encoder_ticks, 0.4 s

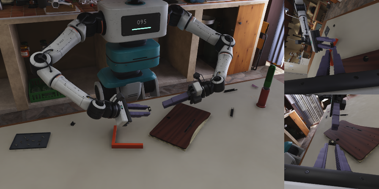R joints 62 55 -90 90 -29 56 -71, 403 -90 87, -16 91 -38, 87 -5 -50, 23. L joints 61 42 -85 87 -31 51 -155, 428 -3 115, -17 -94 -30, -47 34 -81, 10. Torso joints 336. Base. Camera 1288 -531 774, -77 37 -52, 42 91 2
2750,2672,1020,3076,1715,2684,1238,23,2737,2528,1077,3034,1701,2633,281,10,336,0,0,2048

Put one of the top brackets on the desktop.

2707,2635,1050,3050,1759,2687,1191,18,2728,2515,1079,3036,1696,2613,279,10,336,0,0,2048
